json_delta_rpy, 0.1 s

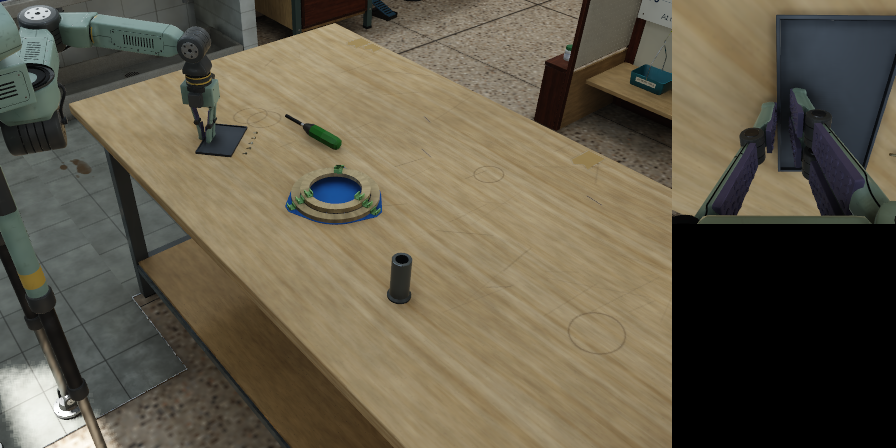R 650 89 20, 0 0 -100, 65 -76 0, 12. Base. Camera -44 -1311 927, 49 61 -62, 78 -63 0

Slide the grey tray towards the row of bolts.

{"arm": {"position": {"x": 2.3, "y": -2.3, "z": -0.1}}}
